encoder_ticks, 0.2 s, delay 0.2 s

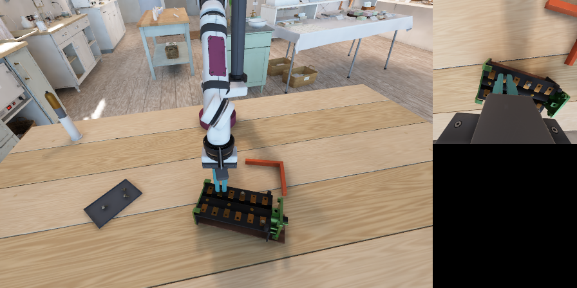R joints 9 40 93 -15 55 169, 438 -67 87, 0 0 -100, 21 98 0, 7. Camera 762 -117 539, -74 10 -66, 17 98 -4
2146,2506,3103,1880,2669,3972,7

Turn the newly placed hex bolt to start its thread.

2146,2506,3103,1880,2669,3972,22
